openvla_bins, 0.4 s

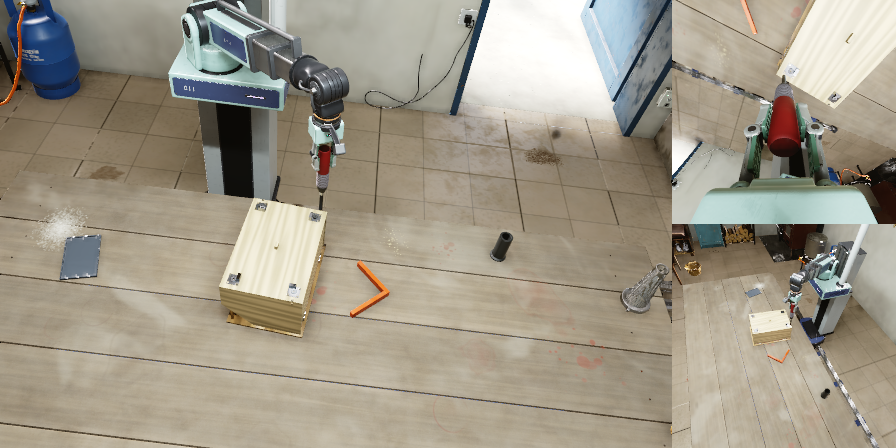R -30 -156 1445, -6 66 75, -93 24 -29, 31. Base. Camera 1339, 8 -65 -75

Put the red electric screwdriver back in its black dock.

203 124 127 128 124 124 57 128 128 128
